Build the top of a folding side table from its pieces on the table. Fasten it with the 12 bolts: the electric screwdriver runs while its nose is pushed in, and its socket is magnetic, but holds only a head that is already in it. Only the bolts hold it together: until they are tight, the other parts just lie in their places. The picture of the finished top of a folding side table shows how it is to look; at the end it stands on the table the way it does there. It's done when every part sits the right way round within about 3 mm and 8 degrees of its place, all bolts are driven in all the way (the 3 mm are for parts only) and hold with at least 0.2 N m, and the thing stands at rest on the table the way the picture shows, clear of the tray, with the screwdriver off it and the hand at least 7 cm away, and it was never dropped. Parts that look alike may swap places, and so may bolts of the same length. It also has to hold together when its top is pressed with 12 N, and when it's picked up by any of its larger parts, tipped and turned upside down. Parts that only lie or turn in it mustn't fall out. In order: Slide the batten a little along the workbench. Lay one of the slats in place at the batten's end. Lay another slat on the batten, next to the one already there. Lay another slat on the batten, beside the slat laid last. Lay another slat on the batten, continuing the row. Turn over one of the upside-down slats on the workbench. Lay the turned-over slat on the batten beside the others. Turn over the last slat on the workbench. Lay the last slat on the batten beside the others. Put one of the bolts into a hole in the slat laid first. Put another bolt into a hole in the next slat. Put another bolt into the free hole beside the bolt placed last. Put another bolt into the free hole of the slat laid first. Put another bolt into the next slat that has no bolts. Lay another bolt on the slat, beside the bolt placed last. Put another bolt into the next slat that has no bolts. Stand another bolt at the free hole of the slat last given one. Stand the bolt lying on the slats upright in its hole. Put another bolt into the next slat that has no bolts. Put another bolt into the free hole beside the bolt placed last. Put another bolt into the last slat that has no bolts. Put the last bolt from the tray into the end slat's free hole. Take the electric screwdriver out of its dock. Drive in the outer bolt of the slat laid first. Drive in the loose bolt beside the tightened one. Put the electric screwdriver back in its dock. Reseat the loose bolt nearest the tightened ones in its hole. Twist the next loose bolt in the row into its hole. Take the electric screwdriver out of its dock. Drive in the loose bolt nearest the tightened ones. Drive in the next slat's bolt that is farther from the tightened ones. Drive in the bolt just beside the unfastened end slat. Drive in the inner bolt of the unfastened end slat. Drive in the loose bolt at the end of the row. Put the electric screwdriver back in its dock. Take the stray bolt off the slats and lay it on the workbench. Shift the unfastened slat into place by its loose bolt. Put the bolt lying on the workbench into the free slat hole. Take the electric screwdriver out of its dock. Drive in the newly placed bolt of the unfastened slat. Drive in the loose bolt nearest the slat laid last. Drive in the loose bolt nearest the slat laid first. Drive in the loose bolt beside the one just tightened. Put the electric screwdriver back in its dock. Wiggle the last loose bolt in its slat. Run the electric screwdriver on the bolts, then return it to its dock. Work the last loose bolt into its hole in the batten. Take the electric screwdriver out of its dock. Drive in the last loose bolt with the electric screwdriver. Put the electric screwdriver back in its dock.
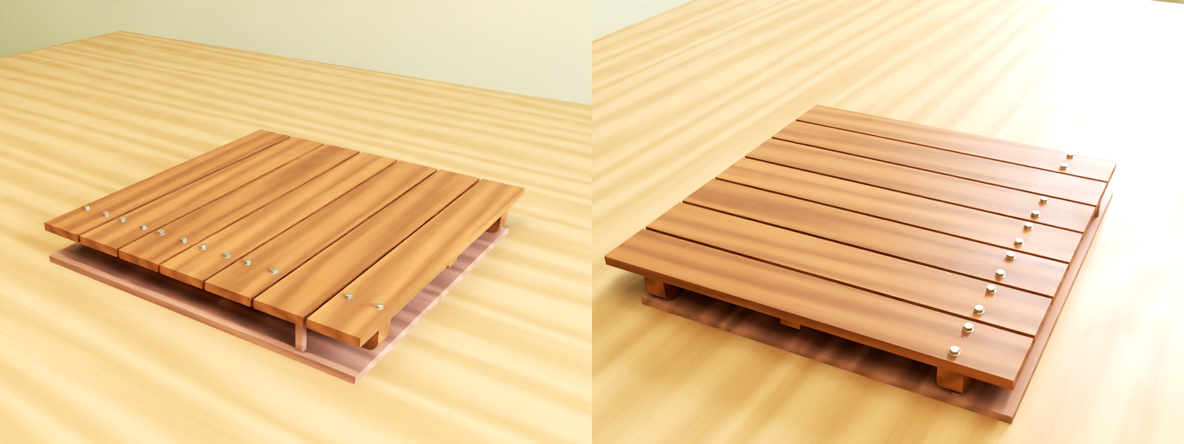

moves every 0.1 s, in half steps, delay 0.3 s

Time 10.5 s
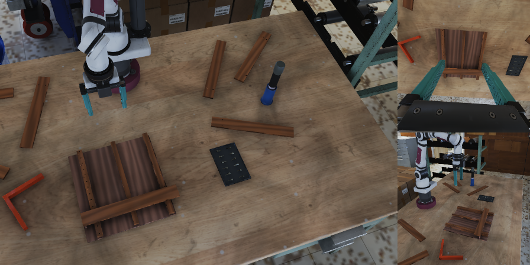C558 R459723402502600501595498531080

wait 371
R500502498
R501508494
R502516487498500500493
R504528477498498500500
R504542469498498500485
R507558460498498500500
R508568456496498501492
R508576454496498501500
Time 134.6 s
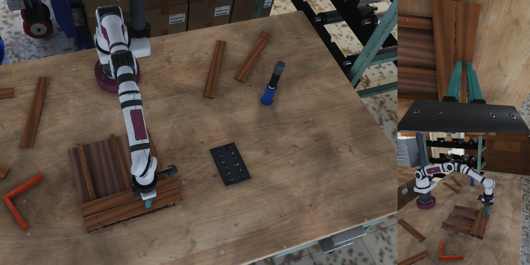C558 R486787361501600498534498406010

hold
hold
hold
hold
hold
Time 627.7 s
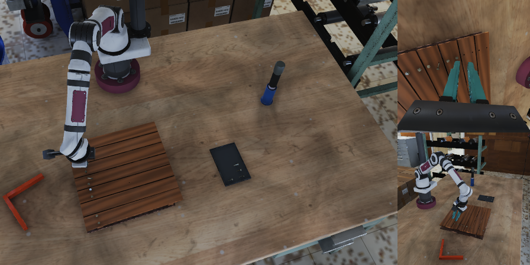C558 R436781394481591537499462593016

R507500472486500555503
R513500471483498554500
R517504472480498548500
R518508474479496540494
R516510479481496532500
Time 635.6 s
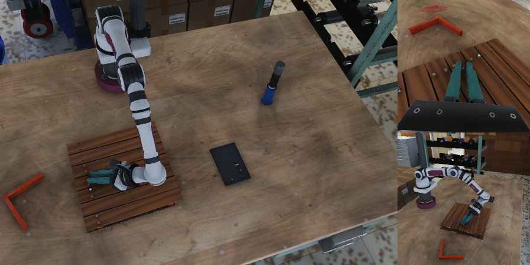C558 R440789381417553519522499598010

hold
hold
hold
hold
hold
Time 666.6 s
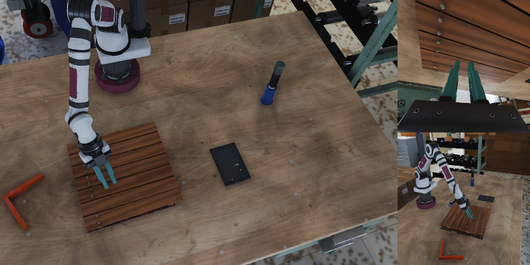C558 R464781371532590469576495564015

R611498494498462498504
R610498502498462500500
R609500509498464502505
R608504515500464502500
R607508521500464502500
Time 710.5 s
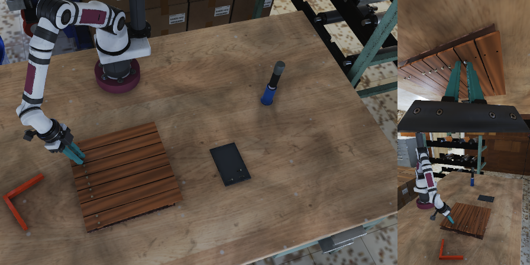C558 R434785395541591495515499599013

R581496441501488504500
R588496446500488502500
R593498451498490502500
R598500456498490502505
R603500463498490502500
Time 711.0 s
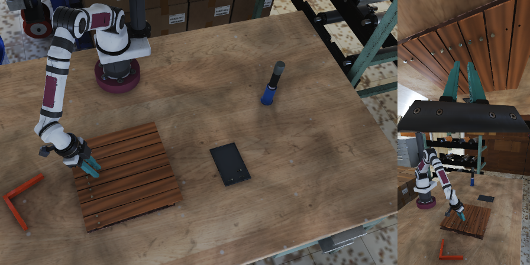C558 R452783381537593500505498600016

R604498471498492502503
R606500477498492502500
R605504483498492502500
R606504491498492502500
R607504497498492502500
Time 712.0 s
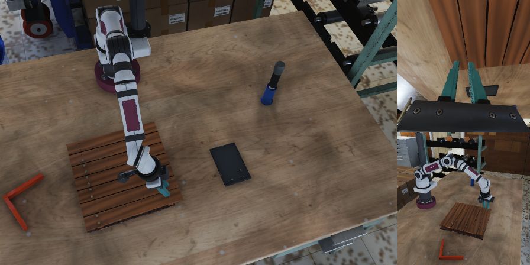C558 R508783371529595506488497599019

R603510532498494500500
R601512539498494500500
R597512543500494500500
R594512548500494500500
R592514550498494500500
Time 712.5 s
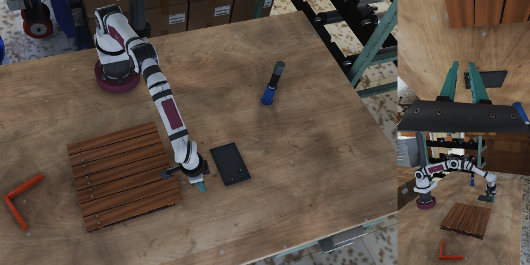C558 R536786379526596507482497598022

R582516548498496500500
R567520545500496500500
R551520537500496500500
R538518528
R521514516
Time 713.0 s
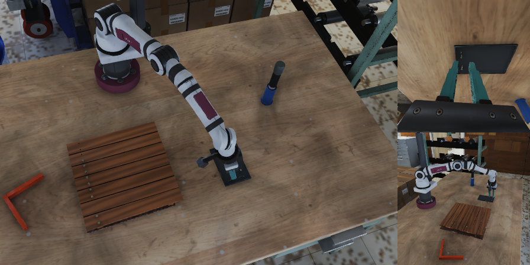C558 R559790392523597508477498597022

R509512506
R504506501
hold
R500500500
hold
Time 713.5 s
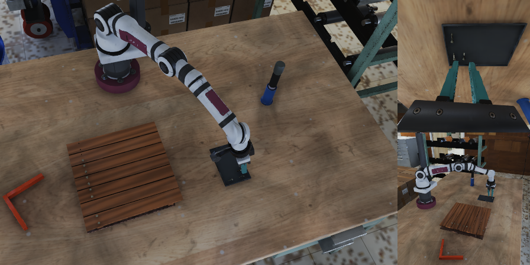C558 R566794397523597508475498597022

hold
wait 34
R500500500500500500494
R500502500500496500500
R500506500500492500490
R498512500500492500500
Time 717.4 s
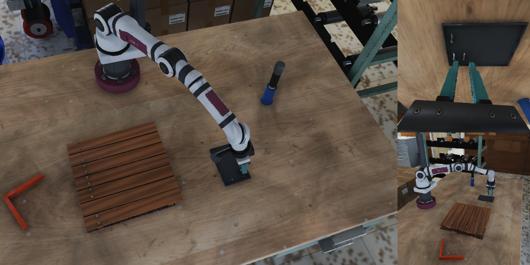C558 R566794397523597508475498597022

R498514500500492500500
R500512500500494500500
R500512500
R500510500
R502504498
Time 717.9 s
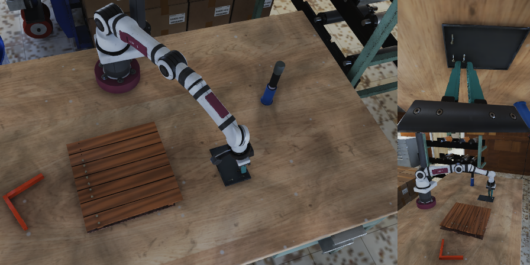C558 R566796398523597510469498595012

R502502498
hold
hold
R500502500500500500488
hold
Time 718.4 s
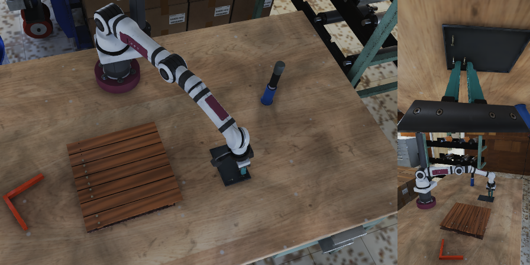C558 R566798397523597510469498595012

hold
hold
hold
hold
hold
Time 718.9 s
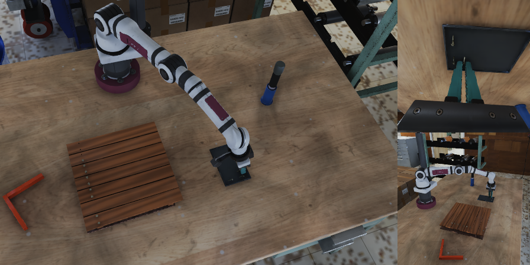C558 R566798397523597510469498595006

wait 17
R500500500
R498496502
R498492502500496500500
R497488507500490500500
R494486513500482500500
R489484520500470502500
R485484527500460502500
R479490532500452500500
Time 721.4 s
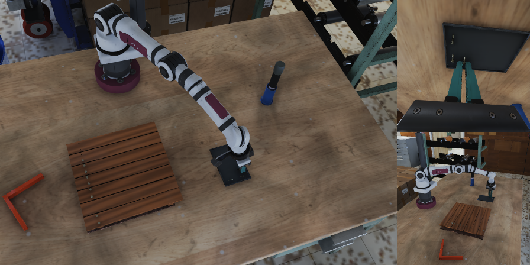C558 R565796399522597511462498592006

R478492536500448500500
R477496539500444502500
R475500539500442502500
R475504539502444502500
R478506535502448500500
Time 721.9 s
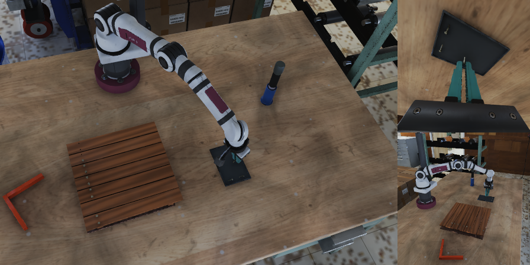C558 R560793408515597519425499566006

R481510528502456500500
R482512522500464502500
R487514517500474502500
R494512509500484500500
R497510505
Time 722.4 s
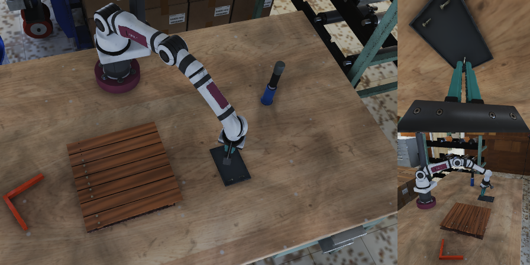C558 R554795416505597524404498527006

R498508502
R500506500
hold
hold
hold
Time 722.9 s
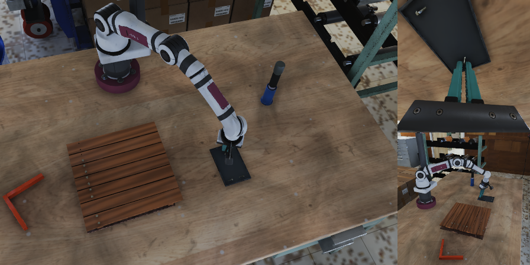C558 R553798418503597524402498520006

hold
hold
hold
R500500500500500500514
R500500500500500500504
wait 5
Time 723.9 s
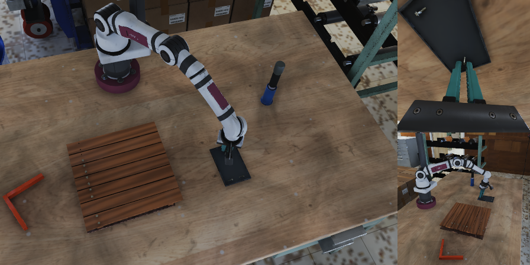C558 R553798417503597524402498520010

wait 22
R500496500
R500492500
R496488501499500504500
R492486501496502509505
R484488503489504516500
R476492504484504523500
R472494501475506529500
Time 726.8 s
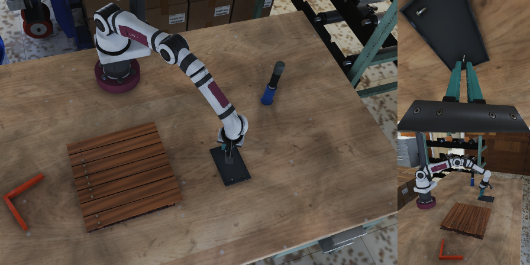C558 R552795418501597523402496521010

R467496500465508533503
R470496493457506532500
R476494488451504531500
R484490489446502526500
R494488489445498520503
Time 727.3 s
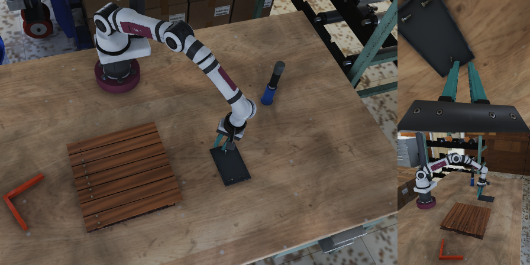C558 R544794417476597497407479531018

R508486490443494512500
R521486492444488504500
R530492497449484499500
R535500504457482496500
R534506508468484494500
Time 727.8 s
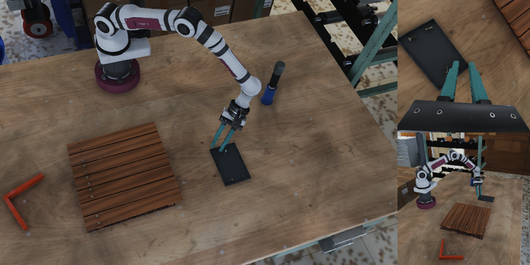C558 R544791414465579450409484538021

R528508509479486494500
R519510507487490494500
R509512504
R502508502498498500500
hold
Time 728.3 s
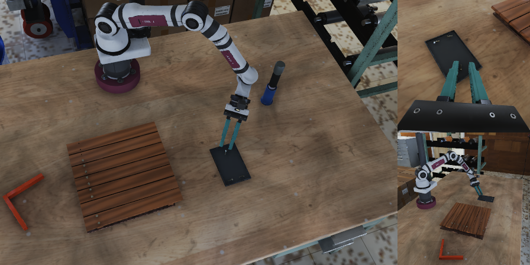C558 R552792415477563426404498529021

R500500500500500500500
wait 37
R500500500500500500495
R499502496
R499504494500498500491
R499508492500496500500
R501512492500496500500
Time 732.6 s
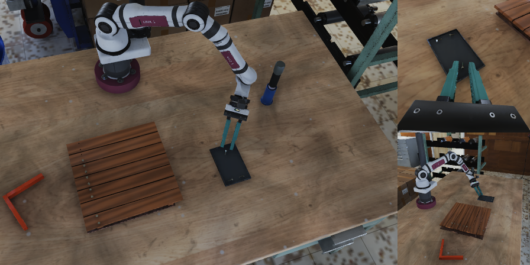C558 R552794416478563426404499528021

R501512494
R500510498
R500508500
R500506502
hold
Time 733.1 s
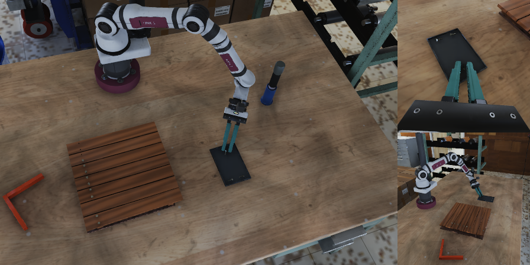C558 R552796414479563425403499526012

hold
R500500500500500500488
hold
hold
hold
hold
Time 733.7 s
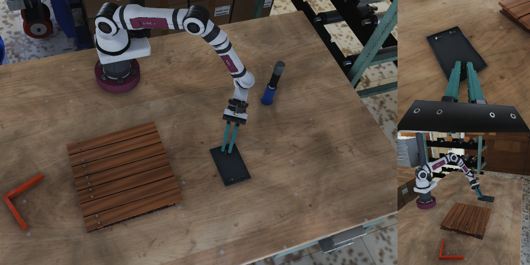C558 R552797414479563425403499526012

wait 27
R500498500
R500494498
R497488496
R488480492502504500500
R474476482504510501500
R460474471507514503500
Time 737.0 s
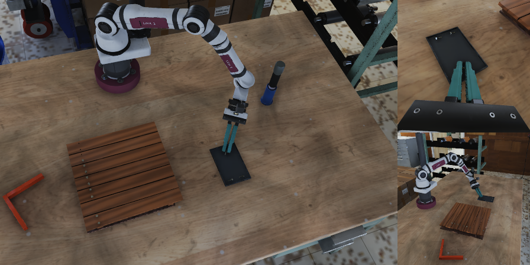C558 R552796414479563425403499526006

R444474461511518504500
R427476454513524506500
R414478453517526505500
R406480454519528503500
R401480459520530500500
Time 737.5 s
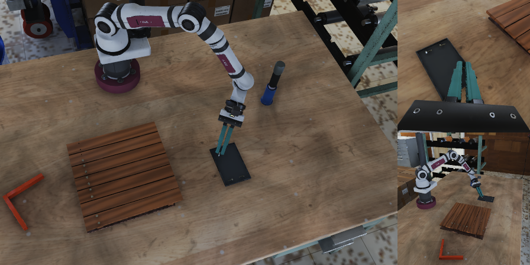C558 R542790406470568433407495536006

R398482466520530500500
R397484472522530498500
R396486478524530496500
R396488484525530493500
R396488488525530491500
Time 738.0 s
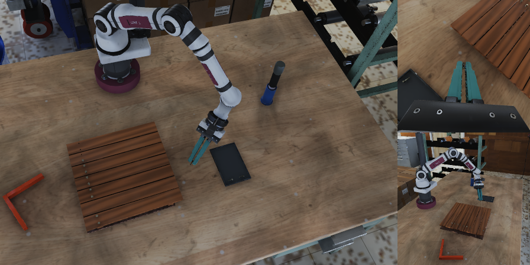C558 R516785395455578457420485558006

R395488495526530489500
R394490501528530485500
R396492509525530481500
R399496514524532477500
R402498520526532473500
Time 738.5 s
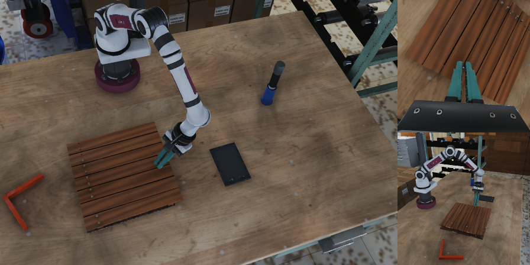C558 R488781391456589490436476573006

R407500523523532467500
R413502526518532464500
R418502527514532463500
R423502524509530462500
R429502523505532460500
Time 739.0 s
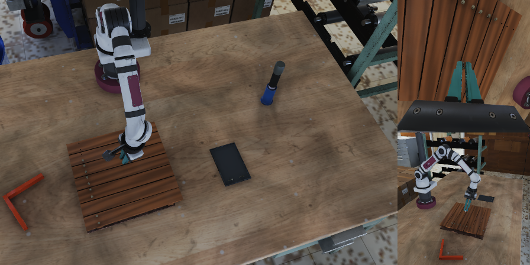C558 R462780396483596520452474584006

R433502522499532460500
R434502518493532463500
R439506513492530467500
R447512508489526472500
R458516506490522479500
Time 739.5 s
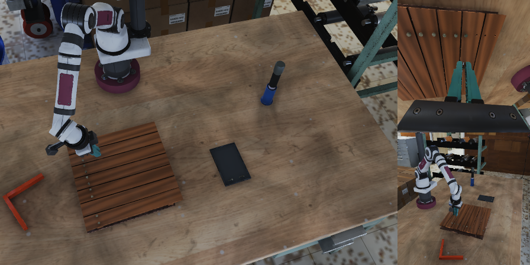C558 R442780401527593523471485595006

R470518503492516487500
R482518501495510493500
R492516501
R498512500
hold
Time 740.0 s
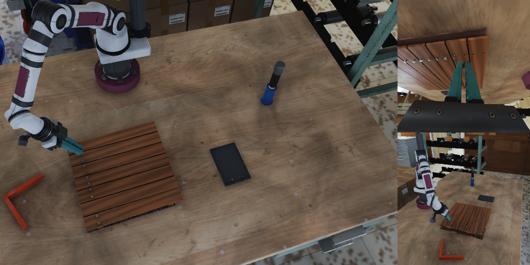C558 R430784403550586507490497599006

hold
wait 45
R498502500
R498504500498500498500
R498506500
R500506500
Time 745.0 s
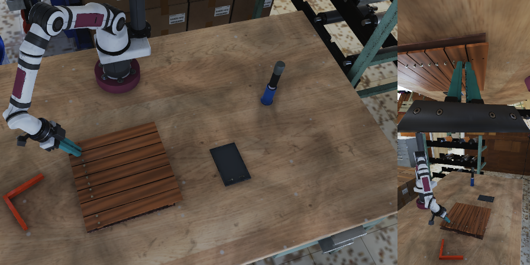C558 R430786403550586507490498600006

hold
R502502500
R502504500
R500504500
R500504500
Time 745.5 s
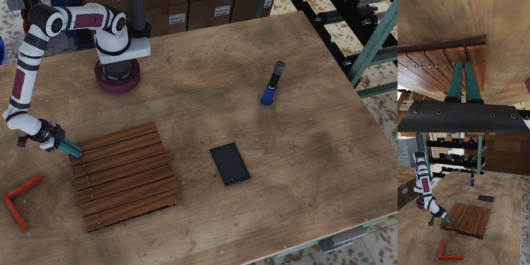C558 R430787403551586506490499600006

R500504500
R500504500
hold
hold
hold
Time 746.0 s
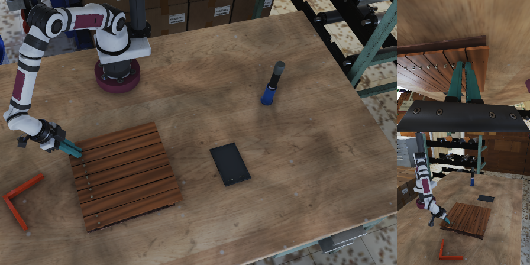C558 R430788403551586506490499600006

hold
R500500500500500500514
R500500500500500500506
hold
hold
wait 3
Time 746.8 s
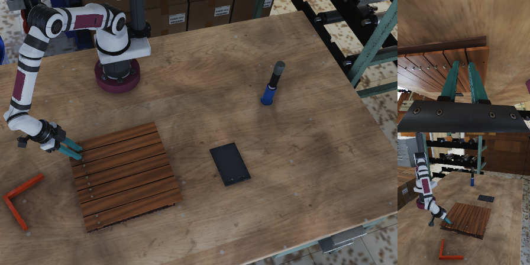C558 R430788403551586506490499600012

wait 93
R500496498
R501490496
R506486491
R515484483500498502504
R525482471501498504500
R539484458499498504500
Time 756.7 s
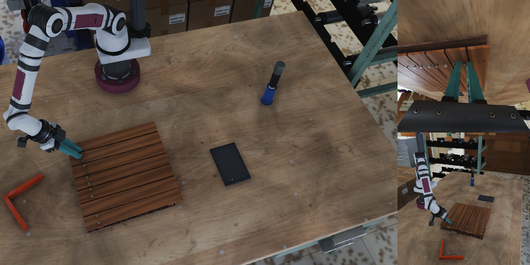C558 R430786402551586506491499600012

R553490446499496504500
R566496439499496504500
R574500440497498505500
R581502441496498503500
R586500446496498503500
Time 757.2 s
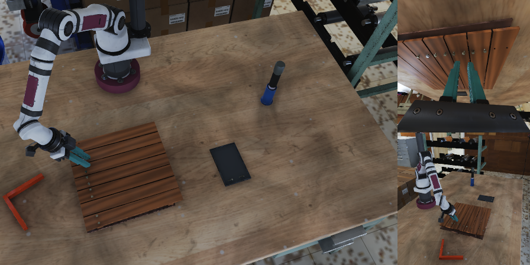C558 R442783390547588508487498599016

R589500451496496503505
R592500457
R595500464498498500503
R598500470496498501500
R599502474496498499500
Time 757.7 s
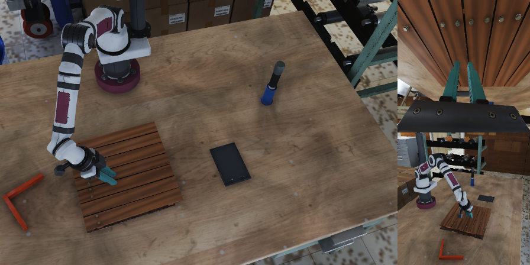C558 R466783377543590508484499599021

R600504480498498498500
R601506488498498498500
R601506494498498498500
R601506498500498498503
R600508502499498496500
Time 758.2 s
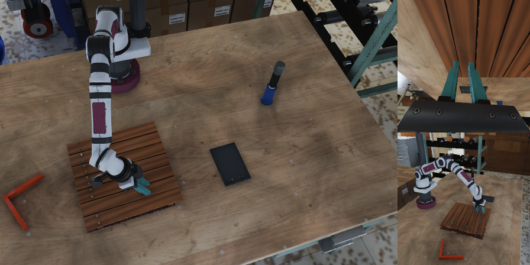C558 R493784371542590508481500598019

R601508508499498496500
R602508514499498496500
R601508520500496498500
R598508525502496498500
R596508527501498496500
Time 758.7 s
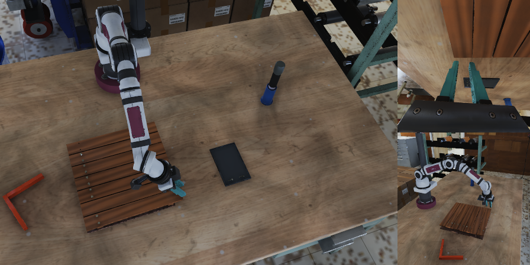C558 R520786373543590509479500598022

R594508534501498496500
R588510537501498496500
R579514534501498496500
R567516531502498498500
R549518526
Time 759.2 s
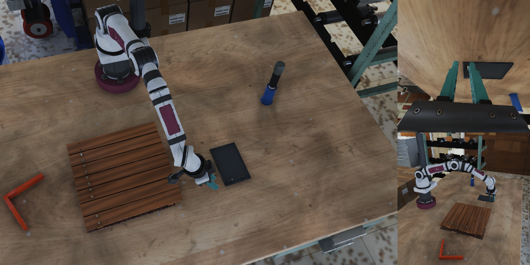C558 R545788382544589512476499597022

R534516518502500498500
R518512509
R507510503
hold
R502502500
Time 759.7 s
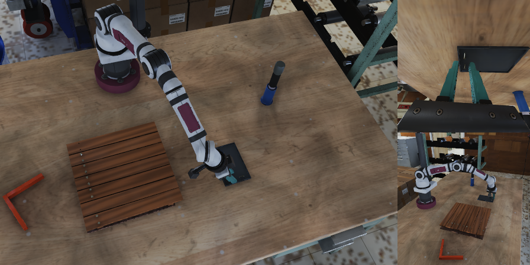C558 R557792388545588514475498597022

hold
R500500500
hold
hold
hold
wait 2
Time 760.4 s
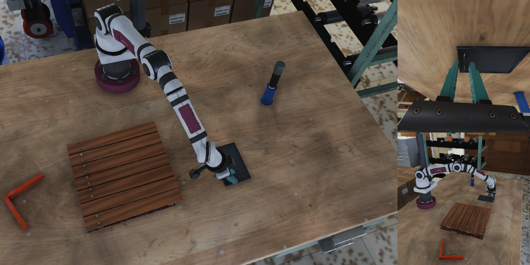C558 R558793388545588514475498597022

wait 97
R500500500500500500492
R500502500
R502506502500498500488
R505510503
R504512501500498500500
R502512502
R500510502
R499506504
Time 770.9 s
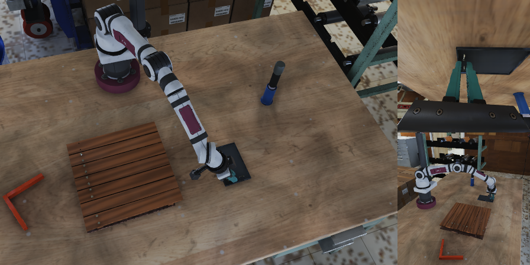C558 R558795388545588514474498596010

R499502504
R499502506
R499504504
R499506504
R498508502
